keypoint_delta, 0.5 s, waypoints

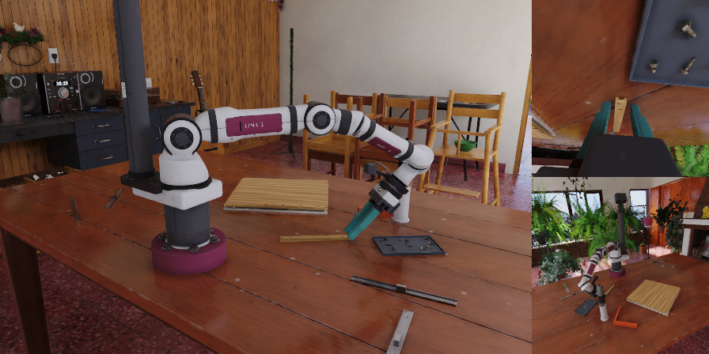R 211 438 1005, -65 76 -3, 4 0 -100, 28. Camera 457, 0 28 96, 100 1 0

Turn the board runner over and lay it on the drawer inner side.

R500503500502502495502502504
